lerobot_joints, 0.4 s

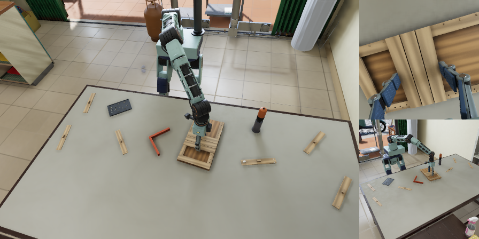R joints -15 71 26 58 -30 56 -42, 609 292 29, 0 0 -100, -99 12 0, 91. Torso joints 380. Base. Camera 1197 402 1025, -57 -21 -80, -25 97 -8
{"j1.pos": -14.8, "j2.pos": 71.5, "j3.pos": 25.6, "j4.pos": 58.2, "j5.pos": -29.7, "j6.pos": 56.0, "j7.pos": -41.9, "grip.pos": 66, "t1.pos": 380.0, "forward.pos": 0.0, "left.pos": 0.0, "turn_left.pos": 0.0}

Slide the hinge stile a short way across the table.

{"j1.pos": -14.7, "j2.pos": 67.5, "j3.pos": 24.9, "j4.pos": 67.3, "j5.pos": -30.0, "j6.pos": 51.4, "j7.pos": -38.4, "grip.pos": 58, "t1.pos": 380.0, "forward.pos": -0.1, "left.pos": 0.0, "turn_left.pos": 0.0}
